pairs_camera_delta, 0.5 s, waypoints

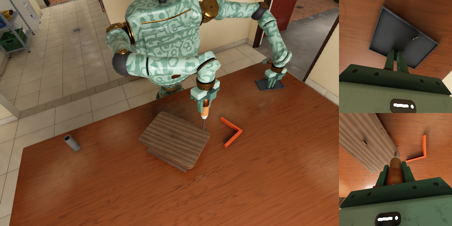R 147 -26 774, 11 65 75, 79 -52 33, 34. L 631 -172 1151, 11 65 75, 95 -30 12, 10. Base. Camera 840, -11 -65 -75

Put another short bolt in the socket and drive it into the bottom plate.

R: position x=+1 y=+2 z=+4 grip=-10 | L: position x=+0 y=+0 z=+0 grip=-3 | base forward=+0 left=+0 turn_left=+0.0
